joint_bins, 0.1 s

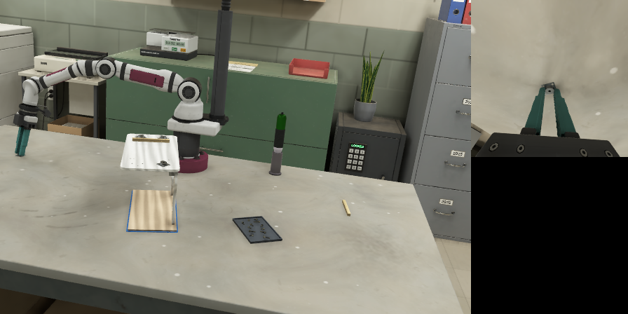R joints 80 74 41 -4 66 -76, 152 -583 16, 22 -12 -97, 48 88 0, 17. Camera 1778 473 669, -94 -15 -32, -19 98 9

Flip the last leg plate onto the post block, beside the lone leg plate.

128 127 128 128 129 128 31
